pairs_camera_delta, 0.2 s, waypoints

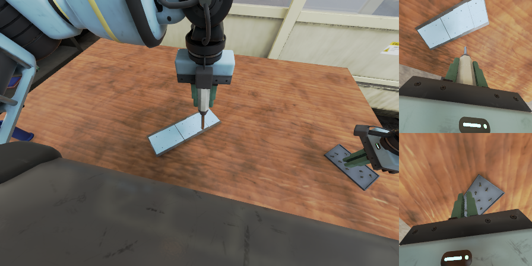R 502 97 444, 0 53 85, 26 -82 51, 7. L 11 -84 355, 0 53 85, 100 5 -3, 30. Base. Camera 1246, 0 -53 -85

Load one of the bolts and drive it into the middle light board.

R: position x=+1 y=+1 z=+0 rotation rx=+0.1 ry=+0.3 rz=+0.6 grip=+1 | L: position x=+0 y=-1 z=-1 rotation rx=+0.0 ry=+0.2 rz=+0.3 grip=-15 | base forward=+1 left=-14 turn_left=+0.0
